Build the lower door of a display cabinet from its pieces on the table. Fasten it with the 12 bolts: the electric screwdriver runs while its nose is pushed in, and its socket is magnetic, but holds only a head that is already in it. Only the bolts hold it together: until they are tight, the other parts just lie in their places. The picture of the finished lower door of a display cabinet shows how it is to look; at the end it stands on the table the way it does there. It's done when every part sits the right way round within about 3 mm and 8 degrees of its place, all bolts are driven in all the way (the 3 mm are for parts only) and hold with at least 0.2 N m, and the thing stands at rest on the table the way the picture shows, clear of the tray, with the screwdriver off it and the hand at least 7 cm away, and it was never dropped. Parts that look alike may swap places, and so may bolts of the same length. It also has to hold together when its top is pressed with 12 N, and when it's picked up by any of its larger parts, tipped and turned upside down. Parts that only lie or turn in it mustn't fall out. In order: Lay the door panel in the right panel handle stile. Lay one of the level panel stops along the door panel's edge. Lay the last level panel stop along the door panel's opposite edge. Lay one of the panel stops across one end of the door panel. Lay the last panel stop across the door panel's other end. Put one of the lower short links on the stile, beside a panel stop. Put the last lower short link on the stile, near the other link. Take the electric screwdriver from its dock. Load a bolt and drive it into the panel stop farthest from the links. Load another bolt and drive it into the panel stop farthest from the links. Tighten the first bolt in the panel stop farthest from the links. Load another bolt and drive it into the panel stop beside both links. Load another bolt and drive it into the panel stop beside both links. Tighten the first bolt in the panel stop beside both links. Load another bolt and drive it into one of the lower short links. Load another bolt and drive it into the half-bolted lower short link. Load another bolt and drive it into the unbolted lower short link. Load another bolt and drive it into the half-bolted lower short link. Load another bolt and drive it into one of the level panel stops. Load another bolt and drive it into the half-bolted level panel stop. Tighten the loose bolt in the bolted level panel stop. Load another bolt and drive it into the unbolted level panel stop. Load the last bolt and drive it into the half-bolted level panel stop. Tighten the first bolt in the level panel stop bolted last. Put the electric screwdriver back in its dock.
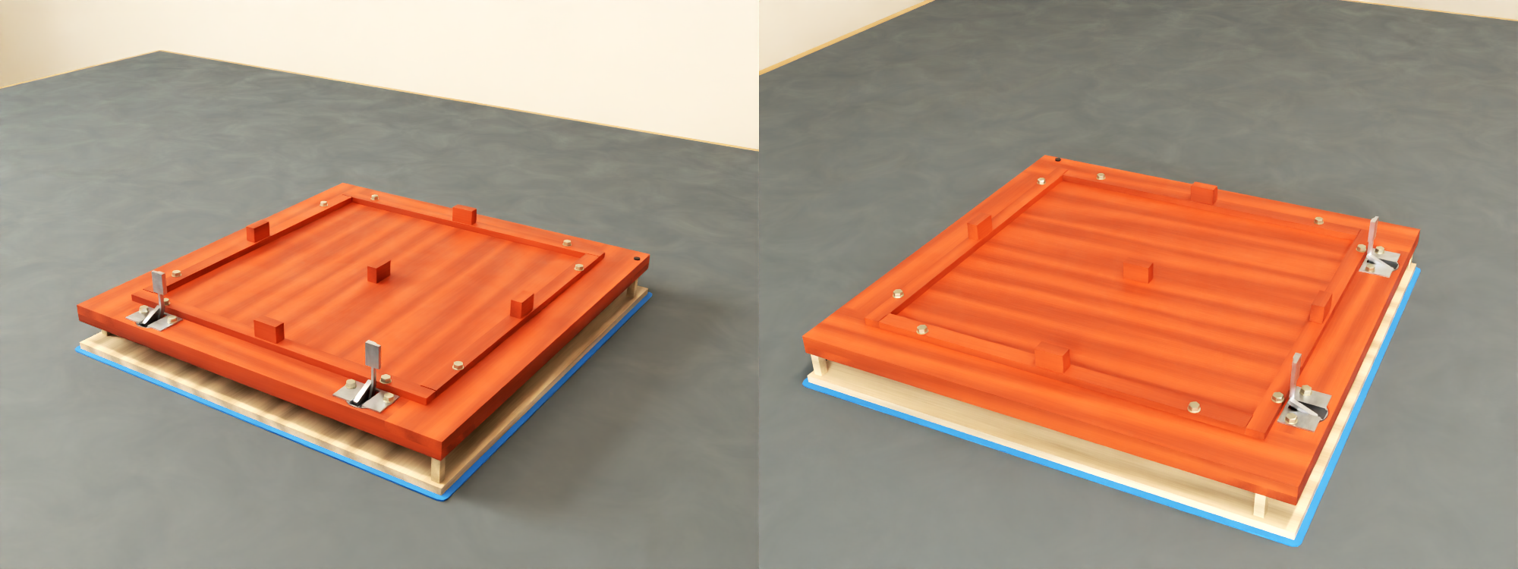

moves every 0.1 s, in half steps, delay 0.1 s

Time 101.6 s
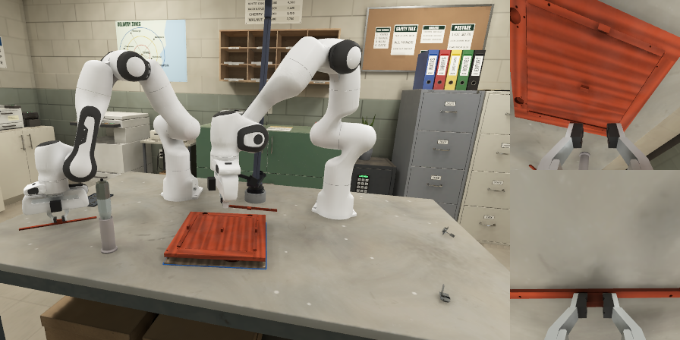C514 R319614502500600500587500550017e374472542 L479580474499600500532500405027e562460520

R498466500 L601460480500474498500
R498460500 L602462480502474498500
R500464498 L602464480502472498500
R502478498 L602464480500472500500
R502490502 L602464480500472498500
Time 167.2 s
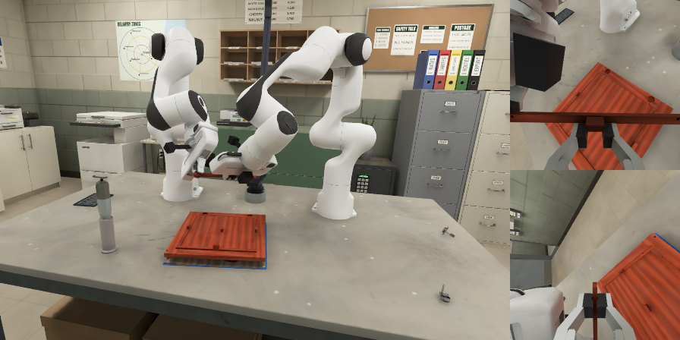C514 R458554464517559421448574543004e417452572 L479560479443567548575518563017e570455528

L500500498
hold
hold
hold
hold
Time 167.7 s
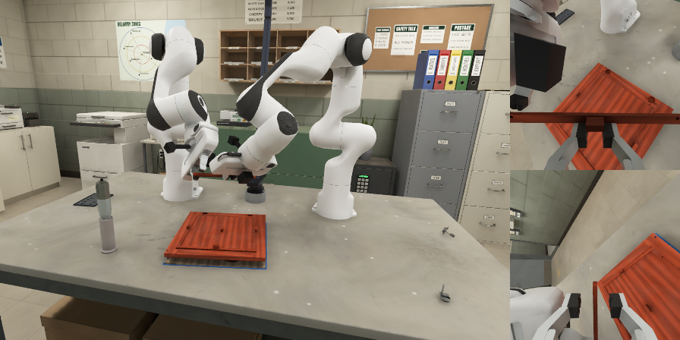C514 R458554464517559421448573543032e417452572 L479560478443567548575518564017e570455528

R496500500
R490494499498502502500
R480486498496504502500
R472476499494506501500
R462470498492508501500
R453462495490512503500
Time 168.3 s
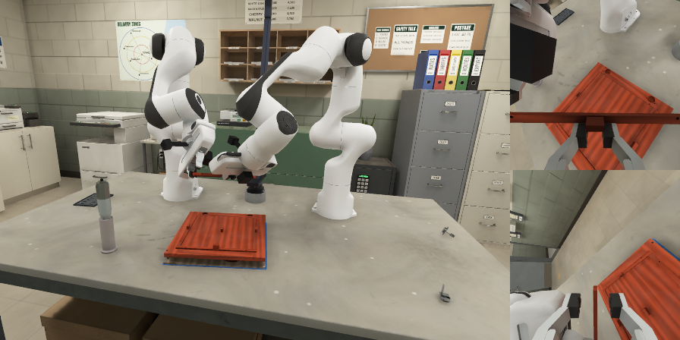C514 R454551464514557419448574543032e417452575 L479560478443567548575518563017e570455528

R451458491490514503500 L498504504498502498500
R452456485490518501500 L497510512492504497500
R453458477488524501500 L495520529483510494500
R453460471488530501500 L494532545475516488500
R451460471490534503500 L492548559468524483500
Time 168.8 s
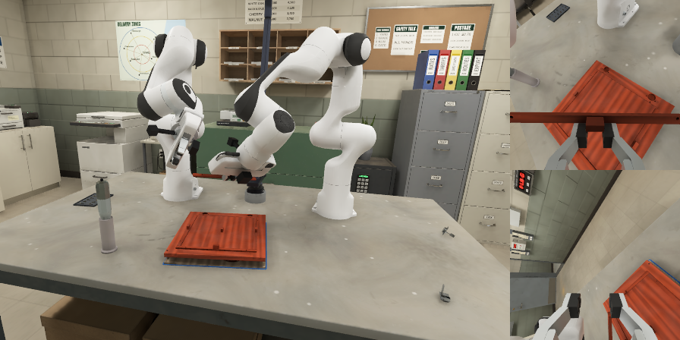C514 R442540460500549413453577543032e418451584 L478562481446571546578520560017e570455529

R443462474494538503500 L490562565462528480500
R436466480498540502500 L491574567457532476500
R426472487500540502500 L490578563457534474500
R421478496504538502500 L490580557461536474500
R418484502508536499500 L491582553465536473500
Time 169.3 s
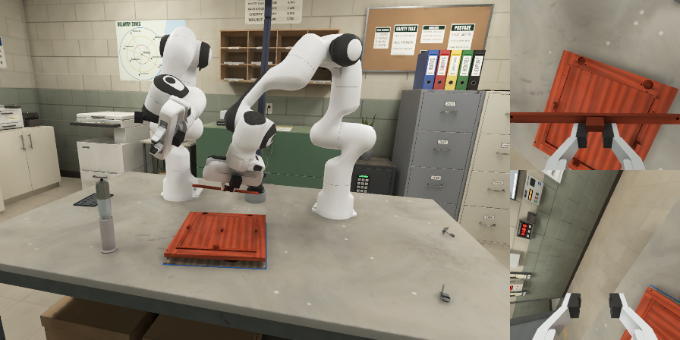C514 R426531454470546416468578554032e422452588 L476578497473592529594519530017e564456530

R418488508512536499500 L492582545469534475500
R417492516514536497500 L493578535474528480500
R418498524518534494500 L496566522482520486500
R423502530519534492500 L499548514489512491500
R427508537521532490500 L501532506
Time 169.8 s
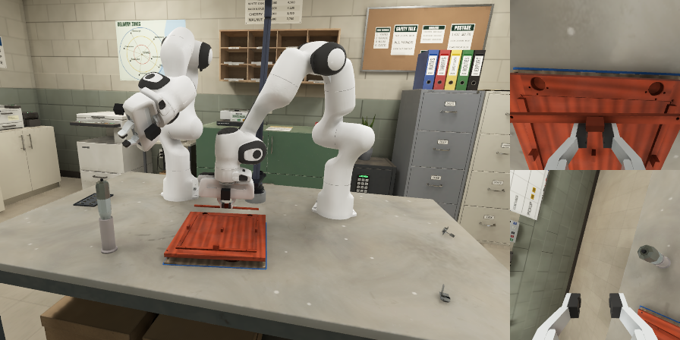C514 R404529456446556437491570570032e422452591 L474598507498600510600502500017e550463523

R432512543521528488500 L500520502
R438514548522526484500 L500510500
R447514550524524481500
R455516553524522478500
R463520554524520476500
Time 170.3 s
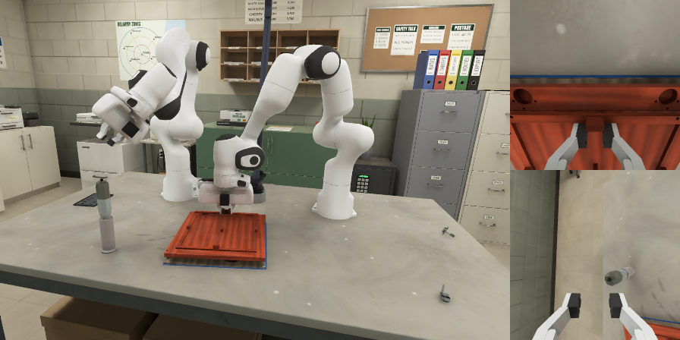C514 R386532468442574465518553583032e419452595 L474603508500600507600500498017e547466522

R469522553521518474500
R477522553519516470500
R485522550517512468500
R493520547517510466500
R500518544515508464500
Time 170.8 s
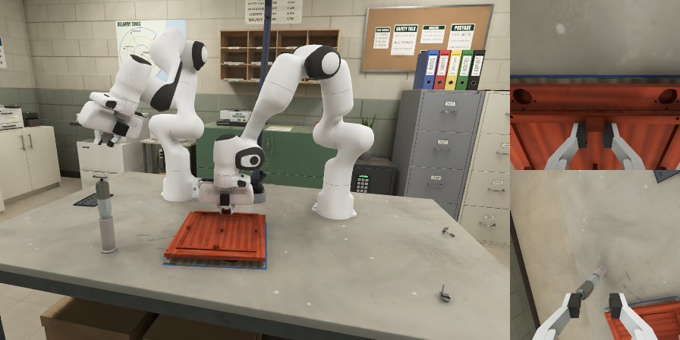C514 R379537482461591488542529586032e415453600 L474603508500600507600500498017e547466522

R506516542510506463500
R510514537509504465500
R511510531507504467500
R510506523503504474500
R508502515502502482500
